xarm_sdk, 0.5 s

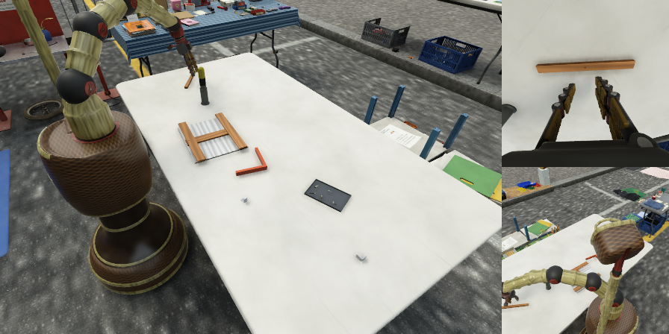R 652 471 62, 21 -15 -97, 59 81 0, 44. Base. Camera 77 -1163 814, 38 63 -68, 85 -52 -1
arm.set_servo_cartesian([652.0, 470.6, 61.7, 180.0, 15.1, 144.1])
arm.set_gripper_position(283)
base.move(0.0, 0.0, 0.0)

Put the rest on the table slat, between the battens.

arm.set_servo_cartesian([646.6, 474.1, 57.7, 180.0, 11.6, 164.2])
arm.set_gripper_position(219)
base.move(0.0, 0.2, 0.0)
